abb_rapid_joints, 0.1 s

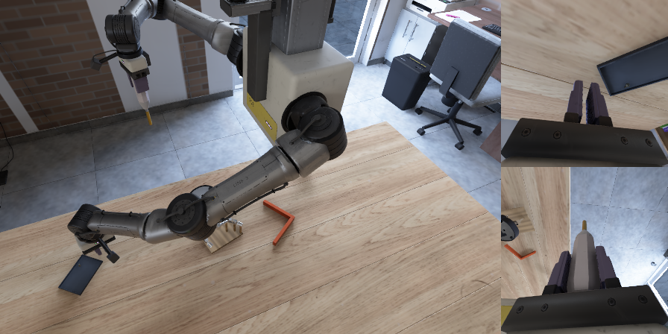R joints 111 57 -93 125 108 -95 55, 400 -241 1171, 0 0 -100, 25 -97 0, 34. L joints 65 4 -82 41 71 -66 -39, 663 44 804, 10 -12 -99, 97 23 7, 10. Torso joints 367. Base. Camera 430 661 1701, -29 -61 -73, -91 41 2
T_ROB_R: MoveAbsJ [110.9,56.9,-93.1,125.3,107.7,-95.4,54.7], vmax, fine, tool0;
T_ROB_R: g_MoveTo 33.8;
T_ROB_L: MoveAbsJ [64.9,4.4,-82.1,41.3,70.8,-66.4,-39.4], vmax, fine, tool0;
T_ROB_L: g_MoveTo 9.7;
Set_torso [366.9];
Set_base [0.0,0.0,0.0];

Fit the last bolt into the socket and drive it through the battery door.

T_ROB_R: MoveAbsJ [111.0,56.7,-93.0,124.5,107.7,-95.6,54.1], vmax, fine, tool0;
T_ROB_R: g_MoveTo 0.1;
T_ROB_L: MoveAbsJ [65.2,3.4,-81.8,39.2,71.1,-66.2,-40.6], vmax, fine, tool0;
T_ROB_L: g_MoveTo 9.9;
Set_base [6.6,-1.2,0.0];
